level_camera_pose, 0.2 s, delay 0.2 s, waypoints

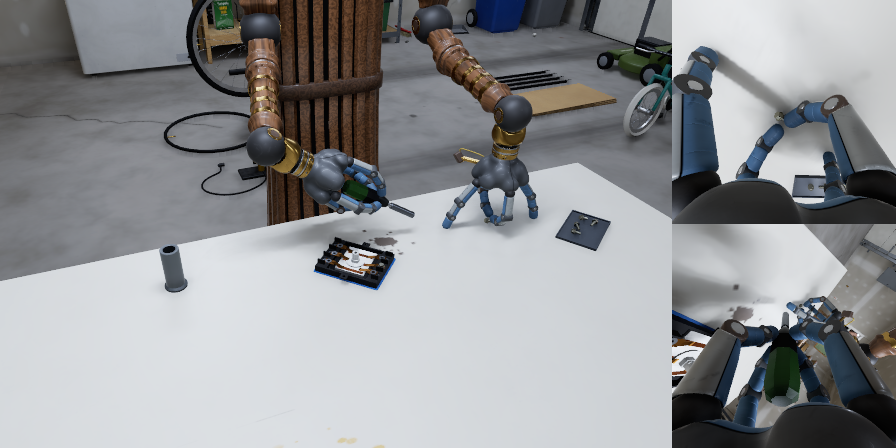R 93 635 1061, 83 53 15, 55 -83 -13, 27, tips 0 -24 178, 25 -1 178, 0 23 178, -22 -1 179. L 399 734 1126, 0 100 0, -20 0 98, 8, tips 0 14 163, 117 0 176, 0 -14 162, -117 0 176. Base. Camera 745, 0 56 83, 100 -1 0
R523659515583553515555417487027t500500500i500500500m500500500r500500500 L600683532500600500480500598008t500500500i500500500m500500500r500500500 B500500500

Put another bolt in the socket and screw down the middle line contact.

R523659515583554515555418487012t498529481i466500479m499467478r539500472 L600683532500600500480500598015t500505500i530499481m500495500r470499480
